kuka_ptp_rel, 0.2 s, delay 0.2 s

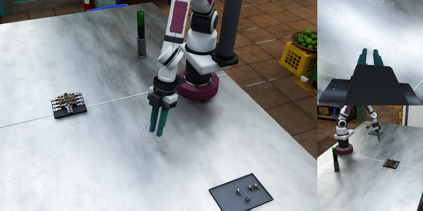R joints -44 26 129 -23 16 32, 270 238 71, 21 9 -97, 45 -89 1, 18. Camera 518 875 728, -29 -72 -63, -93 37 0

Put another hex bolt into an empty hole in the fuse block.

PTP_REL {A1 -5.60, A2 2.72, A3 -4.59, A4 3.93, A5 2.79, A6 -9.50}
